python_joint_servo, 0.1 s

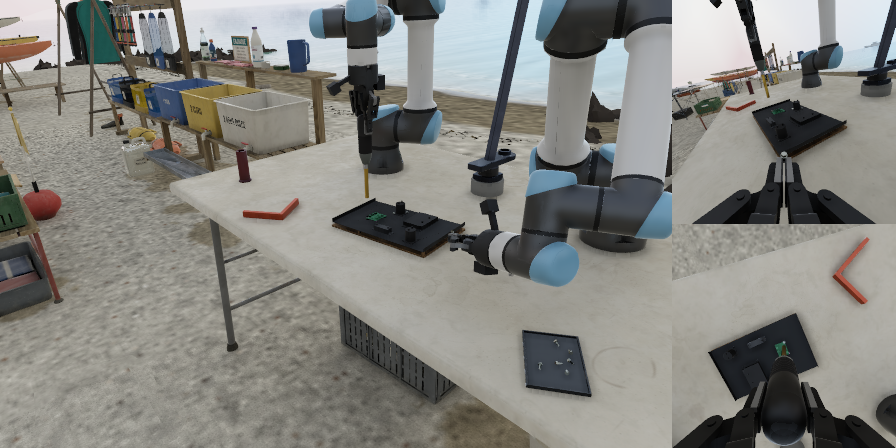R joints 27 0 98 98 90 42, 433 -81 290, 0 0 -100, -26 -97 0, 36. L joints -26 25 115 72 42 5, 479 275 94, -24 -94 -25, -94 29 -19, 2. Camera 1263 898 590, -54 -73 -41, -79 61 -6
right.servo_j([0.471, 0.000, 1.717, 1.712, 1.574, 0.733])
right.gripper.move(0.036)
left.servo_j([-0.446, 0.438, 2.013, 1.251, 0.735, 0.087])
left.gripper.move(0.002)

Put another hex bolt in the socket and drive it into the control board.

right.servo_j([0.471, -0.001, 1.715, 1.709, 1.573, 0.733])
right.gripper.move(0.021)
left.servo_j([-0.393, 0.527, 2.009, 1.065, 0.651, 0.026])
left.gripper.move(0.000)
